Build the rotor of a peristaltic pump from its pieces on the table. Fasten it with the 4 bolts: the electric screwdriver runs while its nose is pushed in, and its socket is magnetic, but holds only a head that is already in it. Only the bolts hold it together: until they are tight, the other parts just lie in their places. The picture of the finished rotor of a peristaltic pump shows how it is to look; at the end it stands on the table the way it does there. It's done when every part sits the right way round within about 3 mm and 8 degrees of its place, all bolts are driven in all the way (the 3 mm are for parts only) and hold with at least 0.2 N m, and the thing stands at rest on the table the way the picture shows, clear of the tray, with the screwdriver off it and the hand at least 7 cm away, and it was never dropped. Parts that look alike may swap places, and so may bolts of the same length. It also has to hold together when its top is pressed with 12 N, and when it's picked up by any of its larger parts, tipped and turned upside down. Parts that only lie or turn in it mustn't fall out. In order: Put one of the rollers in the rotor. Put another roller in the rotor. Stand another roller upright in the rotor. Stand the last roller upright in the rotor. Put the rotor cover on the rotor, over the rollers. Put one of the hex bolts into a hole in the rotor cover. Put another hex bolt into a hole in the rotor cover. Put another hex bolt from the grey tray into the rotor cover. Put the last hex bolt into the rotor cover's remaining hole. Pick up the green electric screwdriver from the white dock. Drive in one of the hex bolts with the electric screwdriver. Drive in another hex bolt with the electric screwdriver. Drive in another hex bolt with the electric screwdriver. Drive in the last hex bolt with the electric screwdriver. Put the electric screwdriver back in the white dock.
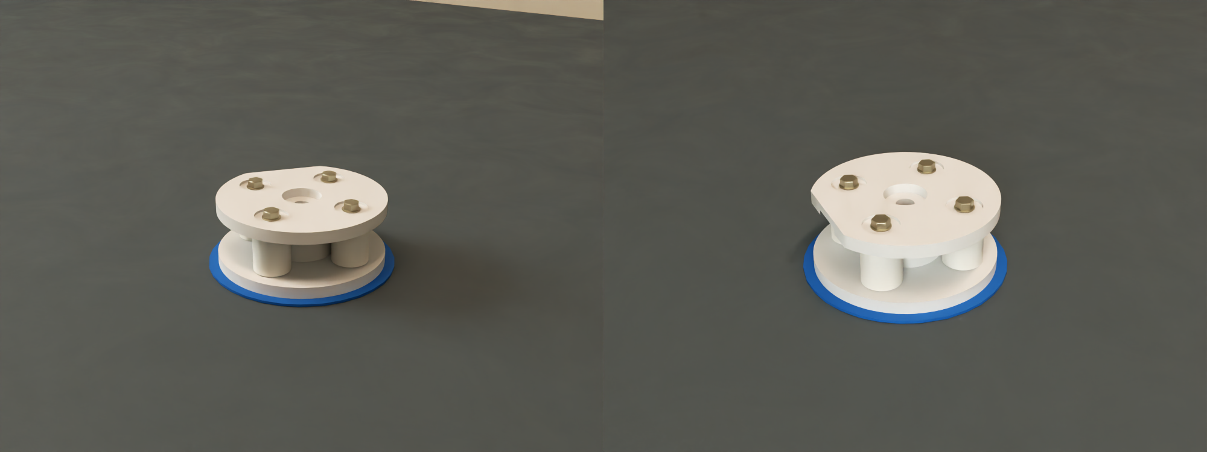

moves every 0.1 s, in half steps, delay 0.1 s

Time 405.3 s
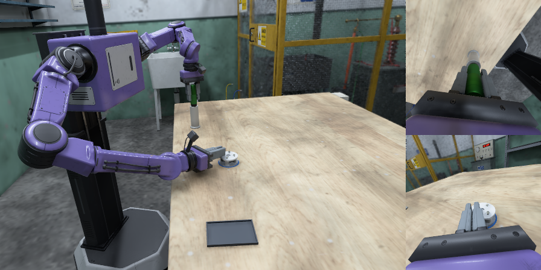C522 R512605469578511561562499421006e403562400 L486583559500600501408501461030e467512639

R501502502500500500514
R500500500500500500506
R500500500
hold
L499498498
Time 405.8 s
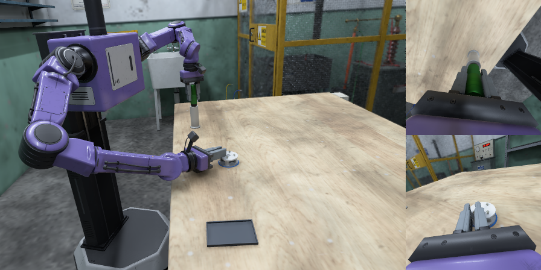C522 R512606469578512561562499421012e403562400 L486583559500600501408501461030e467512639

R500488500 L499484498
R500472500500500500540 L499462498
R501458497495490503540 L499430498
R502456492488478511540 L499404498
R508474483480464516528e559398470 L501388497e486468500
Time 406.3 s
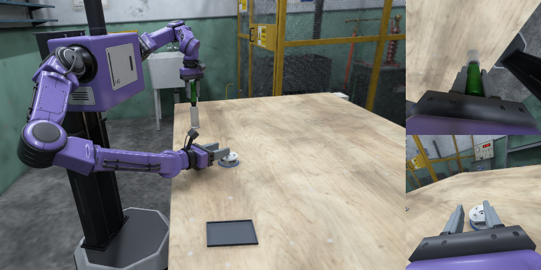C522 R512602469578512562562499422052e403560399 L486578559500600501408500461030e466510639

R511498473474456522500 L503382498
R511522471469452526500 L508392483
R512538475467450527500 L524420445
R514548488469454526500 L535452406
R516556506 L547480377
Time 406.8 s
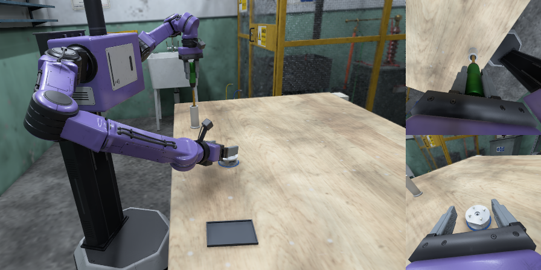C522 R514602465552535578584497446080e421539397 L487556555500600501408501461030e468498633

R518556519488484511500 L551496364
R513546527 L551506364
R508532523 L549510365e564482370
L547514367
R502508506499500498480 L549518365
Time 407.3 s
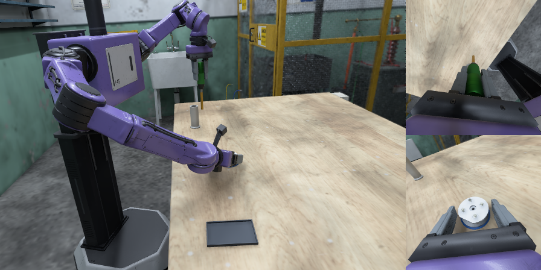C522 R517611468541543580589499455080e430540401 L496555531500600502408500461030e479490611

L548520364
L548522364
R498500501500500500500 L549524365
L552528366
L552532366
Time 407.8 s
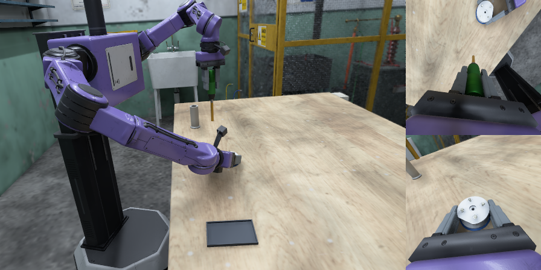C522 R518612469541543580589499455065e430541402 L506560504499600502408500461030e487492584

L550536370e499560363
L543540382
L536546403
L525550433
L516546460
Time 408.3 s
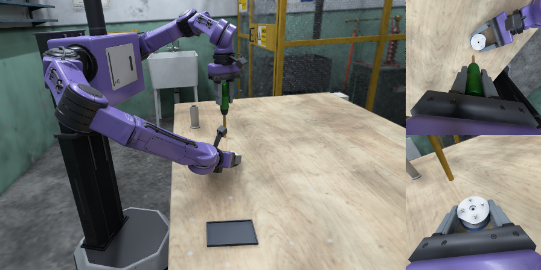C522 R518612469541543580589499455065e430541401 L516568477499600502408500461030e486505553

L509530482
hold
hold
hold
hold
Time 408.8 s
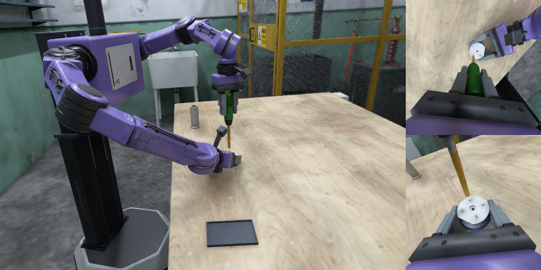C522 R518612469541543580589499455065e430541401 L518573474500600501408500461030e486508550

hold
hold
hold
hold
hold
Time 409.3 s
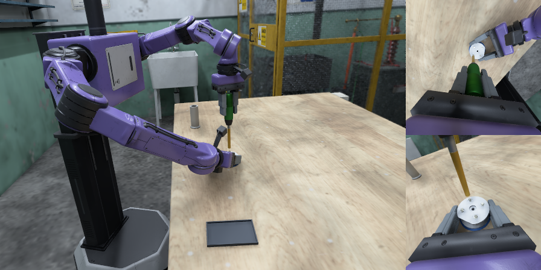C522 R518612469541543580589499455065e430541401 L518573474500600501408500461030e486508550

hold
hold
hold
hold
hold
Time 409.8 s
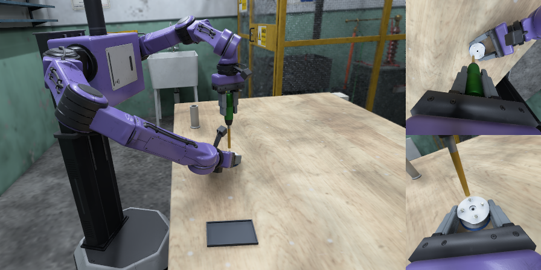C522 R518612469541543580589499455065e430541401 L518573474500600501408500461030e486508550

hold
hold
hold
hold
hold
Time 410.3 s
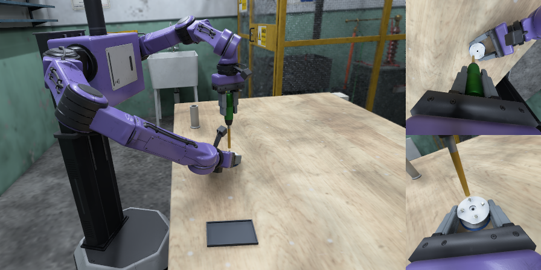C522 R518612469541543580589499455065e430541401 L518573474500600501408500461030e486508550

hold
hold
hold
hold
hold
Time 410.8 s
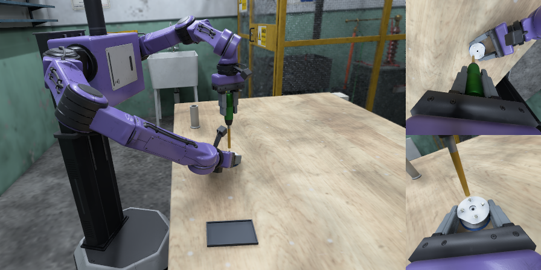C522 R518612469541543580589499455065e430541401 L518573474500600501408500461030e486508550

hold
hold
hold
hold
hold
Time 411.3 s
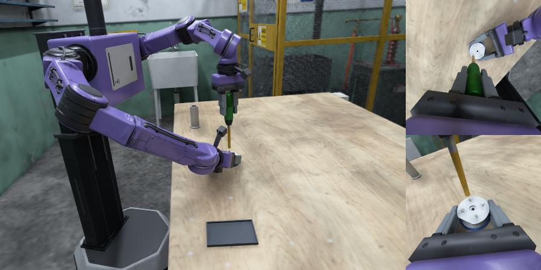C522 R518612469541543580589499455065e430541401 L518573474500600501408500461030e486508550

hold
hold
hold
hold
hold
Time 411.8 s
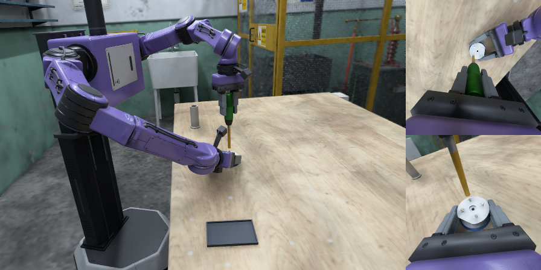C522 R518612469541543580589499455065e430541401 L518573474500600501408500461030e486508550

hold
hold
hold
hold
hold
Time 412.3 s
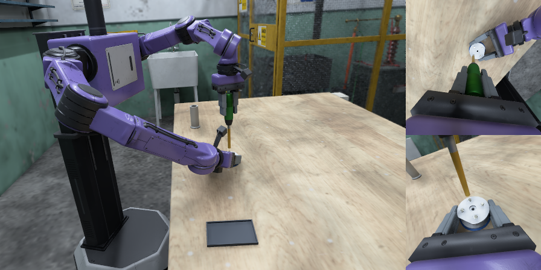C522 R518612469541543580589499455065e430541401 L518573474500600501408500461030e486508550

hold
hold
hold
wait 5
L500500500
L499506498
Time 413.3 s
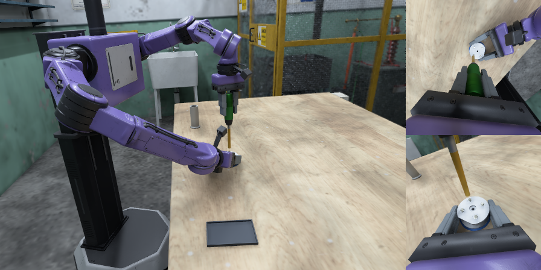C522 R518612469541543580589499455065e430541401 L518573474500600501408500461030e486508550

L501510497
L501512497
L502512499
L500510500
L500508500
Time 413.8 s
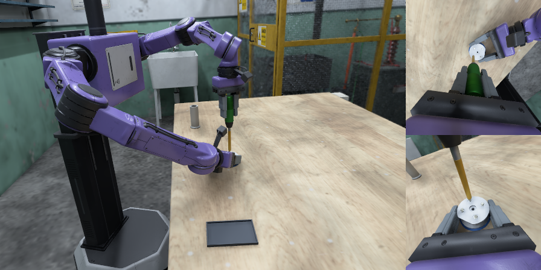C522 R518612469541543580589499455065e430541401 L518576473500600501408500461030e486510549

L500506500
L500506500
L500508500
L500510500
L500512500
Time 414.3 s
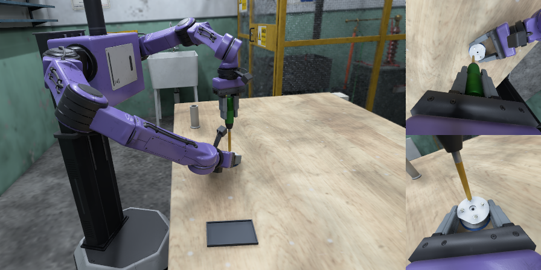C522 R518612469541543580589499455065e430541402 L518576473500600501408500461030e486510549

L500512500
L500512500
L500512500
hold
L500510500
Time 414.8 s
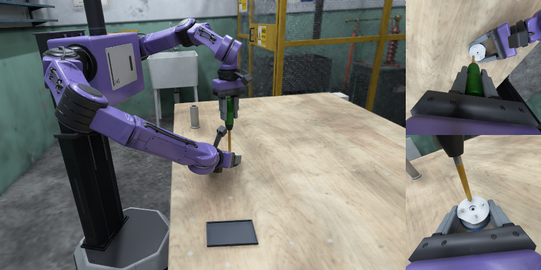C522 R518612469541543580589499455065e430541402 L518578473500600501408500461030e486511549

hold
hold
hold
L500510500
hold
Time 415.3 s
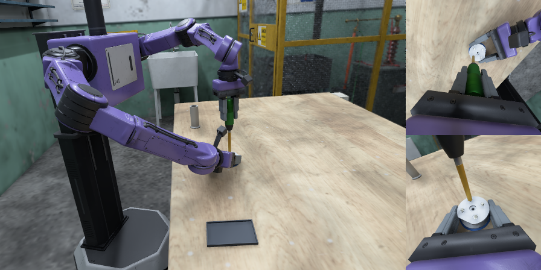C522 R518612469541543580589499455065e430541402 L518578473500600501408500461030e486511549

hold
hold
hold
L500510500
hold
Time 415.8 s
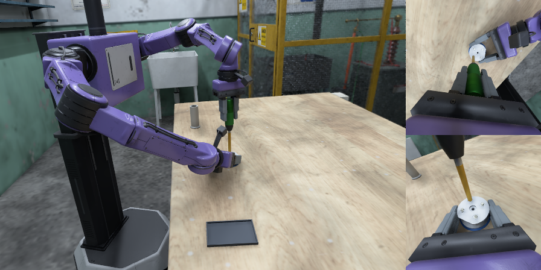C522 R518612469541543580589499455065e430541402 L518578473500600501408500461030e486511549

hold
L500510500
L500512500
hold
hold
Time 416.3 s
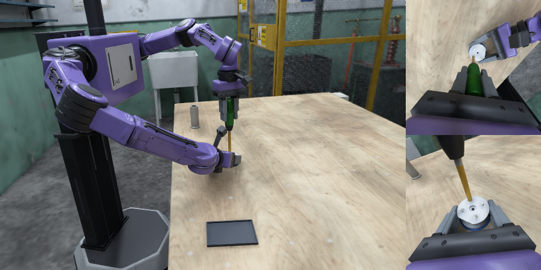C522 R518612469541543580589499455065e430541402 L518578473500600501408500461030e486511549

hold
hold
hold
L500512500
hold
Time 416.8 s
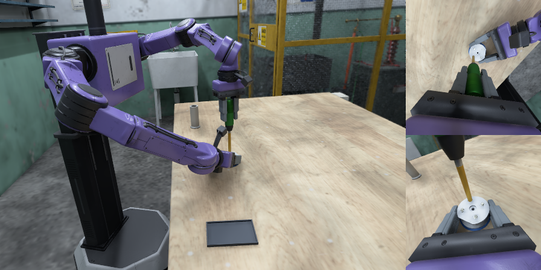C522 R518612469541544580589499455065e430541402 L518578473500600501408500461030e486511549

hold
L500512500
hold
L500514500
hold
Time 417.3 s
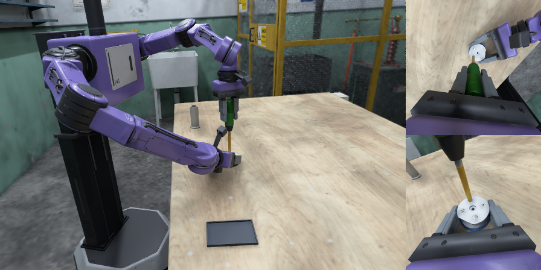C522 R518612469541544580589499455065e430541402 L518578473500600501408500461030e486511549

hold
hold
L500514500
hold
hold
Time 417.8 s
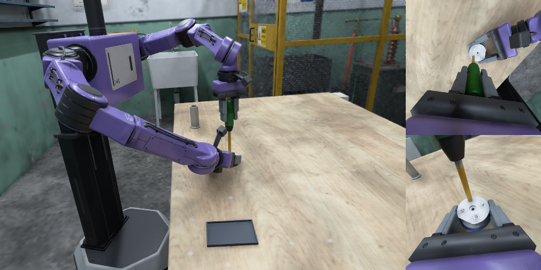C522 R518612469541544580589499455065e430541402 L518579473500600501408500461030e486511549

hold
hold
hold
hold
hold
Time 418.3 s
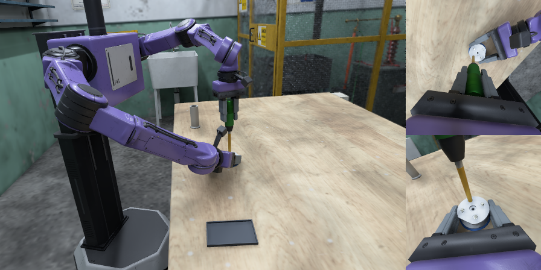C522 R518612469541544580589499455065e430541402 L518579473500600501408500461030e486511549

hold
hold
hold
hold
hold
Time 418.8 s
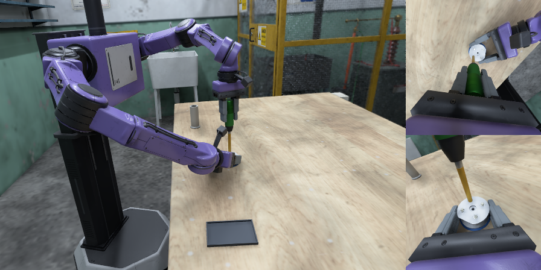C522 R518612469541544580589499455065e430541402 L518579473500600501408500461030e486511549

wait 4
L499508498
L501498497
L500486493
L497474485
L494468473
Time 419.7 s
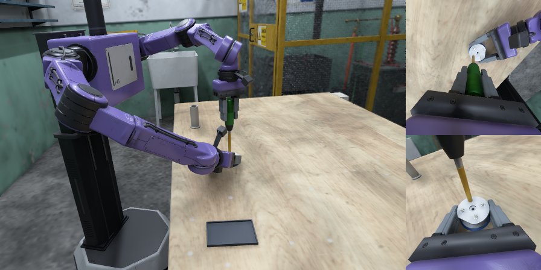C522 R518612469541544580589499455065e430541401 L518578473500600502408501461030e485511548

L488466457
L485478452
L484494455
L487502463
hold
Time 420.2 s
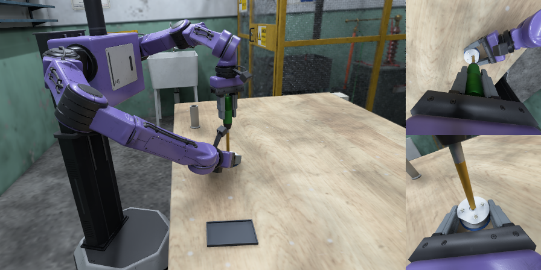C522 R518612469541544580589499455065e430541401 L516574464500600501408500461030e480513539

L496502491
hold
hold
hold
hold
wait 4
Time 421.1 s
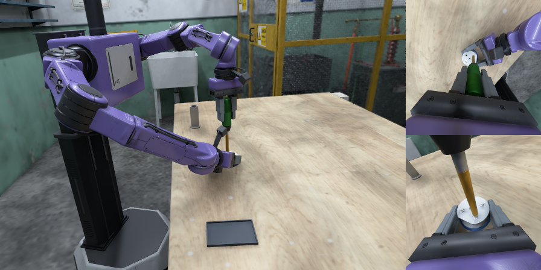C522 R518612469541543580589499455065e430541401 L515574463500600501408500461030e479513538

hold
hold
hold
hold
hold
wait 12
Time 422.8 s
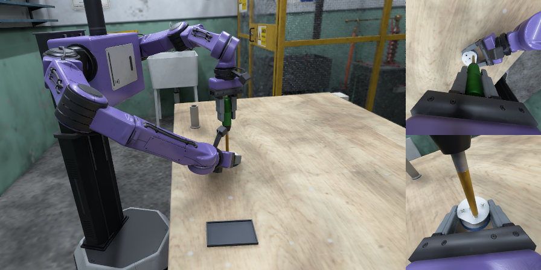C522 R518612469541543580589499455065e430541401 L515574463500600501408500461030e479513538

hold
hold
hold
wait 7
L500500500
L499502498
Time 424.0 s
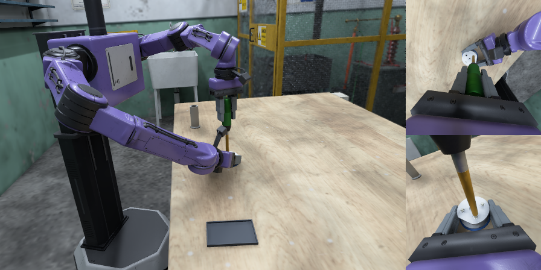C522 R518612469541543580589499455065e430541401 L515574463500600501408500461030e479514538

L497506499
L497508499
L497508499
L500506500
L500504500
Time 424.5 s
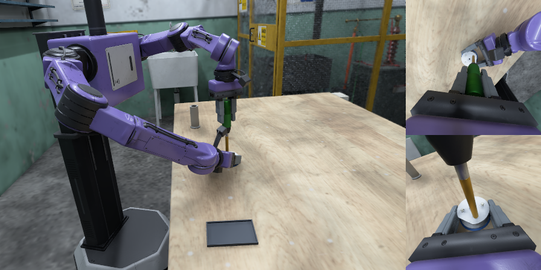C522 R518612469541543580589499455065e430541401 L515576463500600501408500461030e479514537

L498504501
L497506499
L500506500
L500506500
L500508500
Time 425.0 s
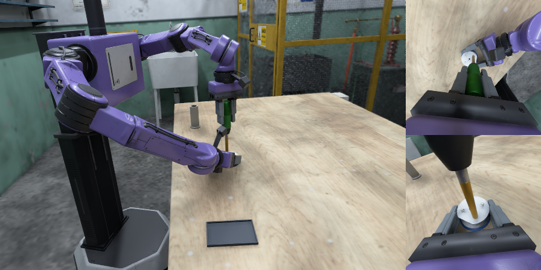C522 R518612469541543580589499455065e430541402 L515577463500600501408500461030e479515537

L498510501
hold
L498508501
hold
hold
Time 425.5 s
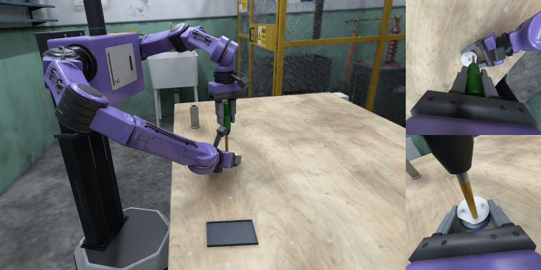C522 R518612469541543580589499455065e430541402 L515577463500600501408501461030e480514538

L500508500
hold
hold
L500508500
L500510500
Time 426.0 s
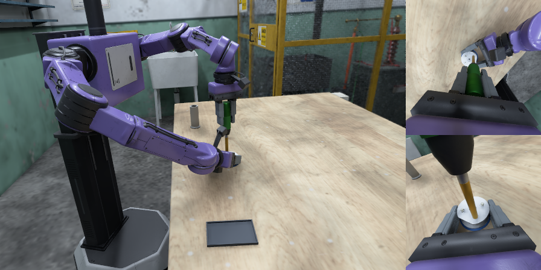C522 R518612469541543580589499455065e430541402 L515578463500600501408501461030e480515538

hold
hold
hold
hold
hold
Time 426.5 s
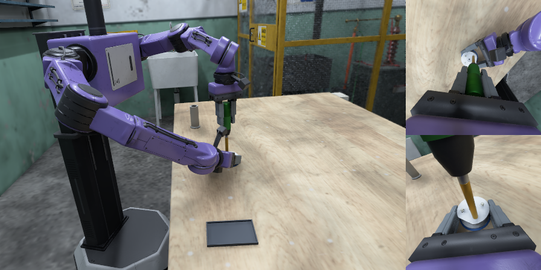C522 R518612469541543580589499455065e430541402 L515578463500600501408501461030e480515538

L500510500
hold
hold
hold
hold
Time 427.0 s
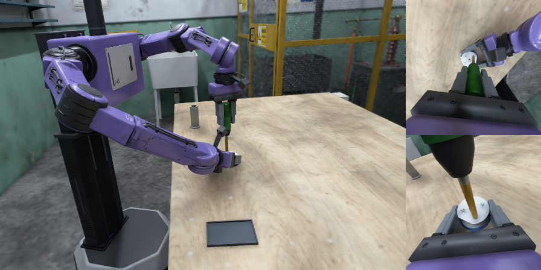C522 R518612469541543580589499455065e430541402 L515578463500600501408501461030e480515538

hold
hold
L500510500
hold
hold
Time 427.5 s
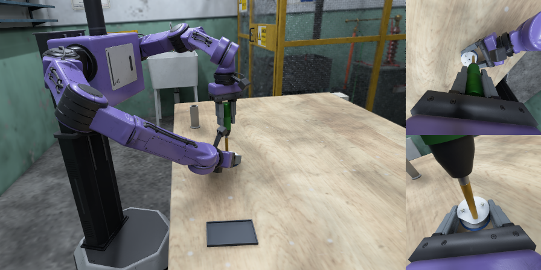C522 R518612469541543580589499455065e430541402 L515578463500600501408501461030e480515538

L500510500
hold
L500510500
L500510500
L500512500
